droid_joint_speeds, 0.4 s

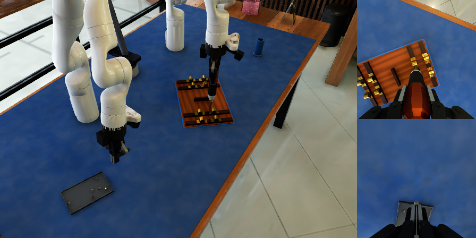R joints -6 24 15 128 8 27 93, 363 -480 851, -1 -17 -98, 98 -17 2, 2. L joints 44 39 4 70 -1 70 119, 486 -46 961, 2 1 -100, 35 -94 0, 30. Camera 875 -877 1617, -40 60 -70, 83 55 0

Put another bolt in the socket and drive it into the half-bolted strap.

[-0.23, -0.10, -0.45, -0.13, -0.52, 0.28, 0.20, 1.00, 0.00, 0.00, 0.00, 0.00, 0.00, 0.00, 0.00, 1.00]
